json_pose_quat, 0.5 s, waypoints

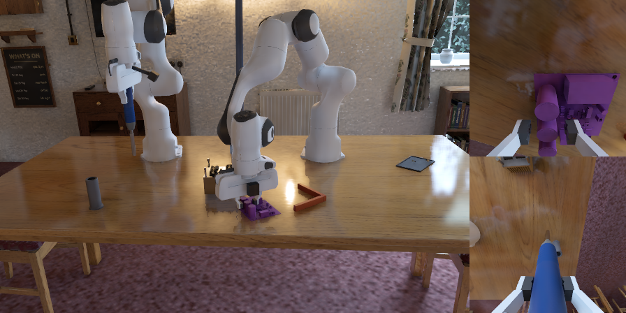R 510 -299 358, 0 0 -100, 100 0 0, 32. L 579 77 36, -1 0 -100, -50 87 0, 40. Camera 1678 177 585, -93 -12 -34, -11 99 -4
{"right": {"position": [0.510, -0.299, 0.358], "rotation": [0.000, -0.706, -0.708, -0.001], "gripper": 0.032}, "left": {"position": [0.579, 0.077, 0.036], "rotation": [0.003, 0.257, -0.966, -0.002], "gripper": 0.040}}

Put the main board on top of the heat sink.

{"right": {"position": [0.510, -0.299, 0.359], "rotation": [0.000, -0.707, -0.708, 0.000], "gripper": 0.000}, "left": {"position": [0.579, 0.077, 0.026], "rotation": [0.001, 0.256, -0.967, -0.001]}}
